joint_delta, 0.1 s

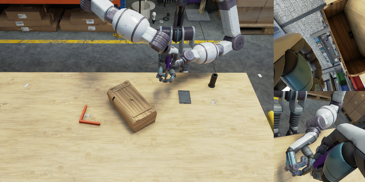R joints 102 51 -106 110 124 -69 -81, 500 -142 312, 2 -4 -100, -64 77 -5, 20, tips 22 37 153, 33 77 154, 9 79 154. L joints 16 26 -57 117 -39 -18 -20, 503 -142 180, 98 -17 -13, 15 98 -14, 0, tips 24 -49 133, 28 -66 136, 9 -54 87. Torso joints 567. Base. Camera 1587 -331 1260, -68 1 -73, 1 100 1

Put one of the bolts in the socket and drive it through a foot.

R500500500500500500500485t500512497i499496499m500492497 Lt500499499i500502499m500500501
